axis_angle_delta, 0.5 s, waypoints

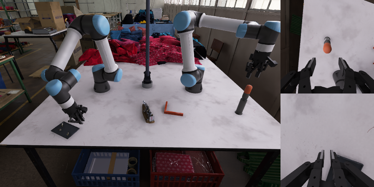R 569 -417 69, -20 20 -96, 96 -17 -24, 16. L 394 647 294, 0 0 -100, 26 -97 0, 60. Camera 1267 -17 686, -85 -3 -52, -3 100 -1

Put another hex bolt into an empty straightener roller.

right position: 3.1 -12.7 -0.6; rotation: -0.75 -0.38 -0.54 23.5
left position: 0.0 0.0 0.0
